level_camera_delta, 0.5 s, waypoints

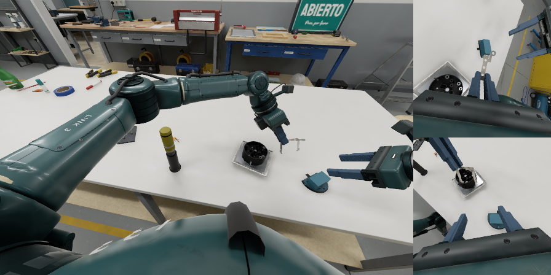R 378 353 240, -39 75 53, 80 -2 60, 70. L 248 347 335, 57 78 -26, 4 -34 -94, 9. Base. Camera 522, 0 71 70, 100 0 0

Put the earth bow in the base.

R500500500500500500500 L437537553540558509491
